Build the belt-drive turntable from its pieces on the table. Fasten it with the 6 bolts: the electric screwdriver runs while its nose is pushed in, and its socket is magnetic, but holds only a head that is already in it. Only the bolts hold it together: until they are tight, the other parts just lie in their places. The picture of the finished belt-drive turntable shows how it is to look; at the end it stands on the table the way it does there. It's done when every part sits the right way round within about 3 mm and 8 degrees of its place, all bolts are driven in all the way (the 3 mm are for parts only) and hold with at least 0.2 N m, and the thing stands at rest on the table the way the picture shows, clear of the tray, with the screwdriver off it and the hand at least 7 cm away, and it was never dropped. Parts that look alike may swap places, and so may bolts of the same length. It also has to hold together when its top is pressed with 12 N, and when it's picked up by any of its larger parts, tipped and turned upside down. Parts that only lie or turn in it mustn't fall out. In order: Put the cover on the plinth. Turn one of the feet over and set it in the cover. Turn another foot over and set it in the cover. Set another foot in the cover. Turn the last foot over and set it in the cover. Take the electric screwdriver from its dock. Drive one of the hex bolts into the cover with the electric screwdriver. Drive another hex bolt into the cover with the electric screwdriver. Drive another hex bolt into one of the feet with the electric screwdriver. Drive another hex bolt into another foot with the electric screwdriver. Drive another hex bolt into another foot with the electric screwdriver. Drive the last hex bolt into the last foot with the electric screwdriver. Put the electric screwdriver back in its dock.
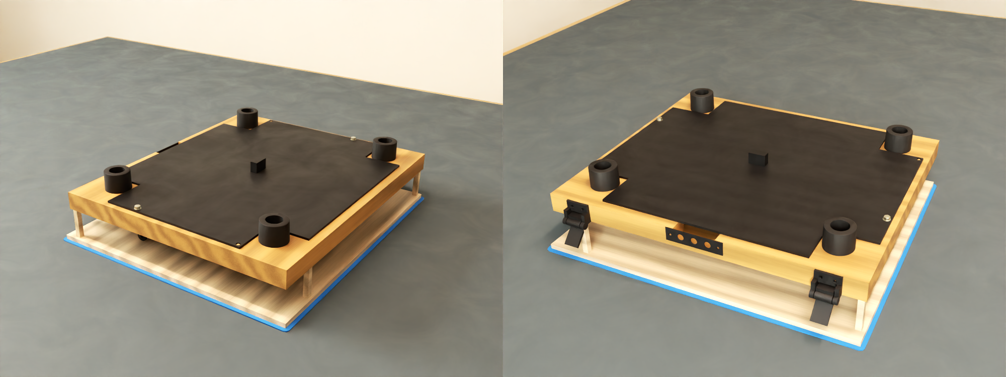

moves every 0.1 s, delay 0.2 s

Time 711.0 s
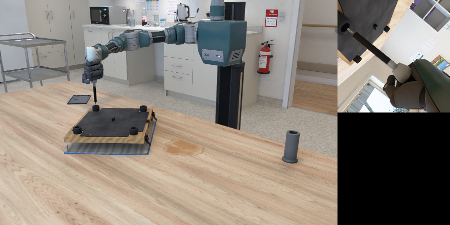C519 R419566548451510413587514452000t535564603i520538567m505537567r491533563l478532559e455545675

Rm500508493
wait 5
Rm500508494
hold
hold
Rr498509492
hold
hold
hold
hold
R501502500
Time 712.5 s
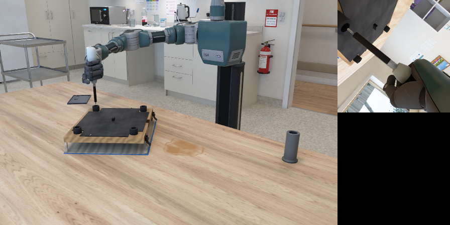C519 R419566548451510413587514452000t535564603i520538567m506537567r490533563l478532559e455545675

R501505500
R501507501r499509492
R501507502
R501504502
R501500501
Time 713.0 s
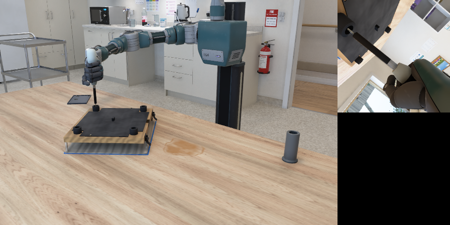C519 R419569548451510413587514452000t535564603i520538567m506537567r490533563l478532559e455547675

hold
hold
hold
Rr500509492
